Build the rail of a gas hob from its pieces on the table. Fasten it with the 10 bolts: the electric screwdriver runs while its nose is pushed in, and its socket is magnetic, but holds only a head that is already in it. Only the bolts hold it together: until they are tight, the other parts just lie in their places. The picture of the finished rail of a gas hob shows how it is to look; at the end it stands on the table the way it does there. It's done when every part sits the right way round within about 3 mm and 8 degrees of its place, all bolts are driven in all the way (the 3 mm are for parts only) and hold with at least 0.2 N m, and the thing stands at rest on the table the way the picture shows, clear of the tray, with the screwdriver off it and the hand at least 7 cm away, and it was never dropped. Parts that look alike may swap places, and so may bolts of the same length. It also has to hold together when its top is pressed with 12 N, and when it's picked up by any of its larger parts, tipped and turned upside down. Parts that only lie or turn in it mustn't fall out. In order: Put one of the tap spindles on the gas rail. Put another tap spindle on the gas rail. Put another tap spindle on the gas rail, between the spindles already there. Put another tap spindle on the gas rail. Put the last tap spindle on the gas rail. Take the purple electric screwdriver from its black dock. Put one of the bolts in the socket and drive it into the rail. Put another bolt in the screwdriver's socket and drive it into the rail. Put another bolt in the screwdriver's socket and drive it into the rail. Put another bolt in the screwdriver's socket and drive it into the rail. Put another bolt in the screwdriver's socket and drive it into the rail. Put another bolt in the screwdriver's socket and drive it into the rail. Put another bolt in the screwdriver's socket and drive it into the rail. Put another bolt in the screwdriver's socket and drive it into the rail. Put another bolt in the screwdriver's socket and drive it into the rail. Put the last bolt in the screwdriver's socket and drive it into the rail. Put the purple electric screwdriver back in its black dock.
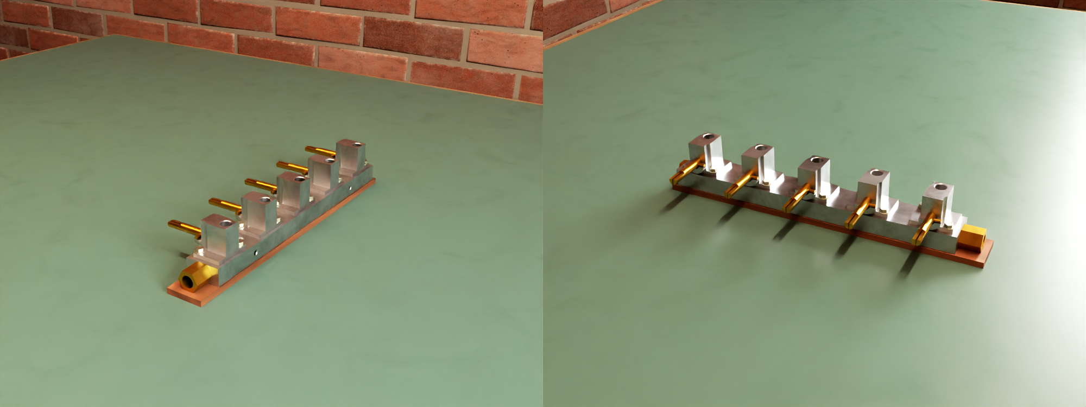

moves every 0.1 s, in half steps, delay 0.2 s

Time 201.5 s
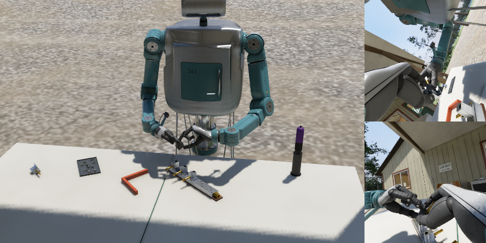C526 R492733681583543463484455412007t515531624i516561624m507545563e450713790 L496733680420558486558570457012t515472624i515433625m507456564e591712728

hold
hold
Rt502511497
hold
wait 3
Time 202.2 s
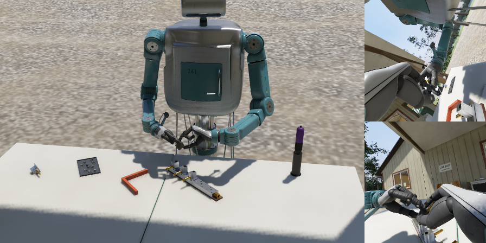C526 R492733681583543463484455412007t515531624i516561624m507545563e450713789 L496733680420558486558570457013t515472624i515433625m507455563e591712728

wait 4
Lt501488497
Ri501491497
hold
hold
Rt502511497
hold
hold
